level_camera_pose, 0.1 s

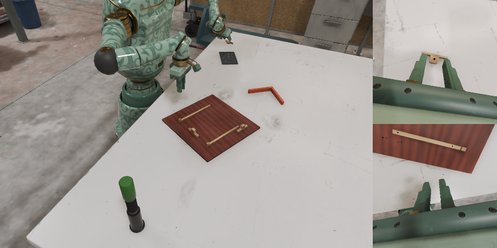R -21 669 964, 0 100 0, -44 0 -90, 18. L 271 750 1651, 47 71 53, 75 0 -67, 32. Base. Camera 792, 0 68 74, 100 0 0
R495667491500600500456500410018 L568687663547571553575500433032 B500500500

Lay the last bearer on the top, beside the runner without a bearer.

hold
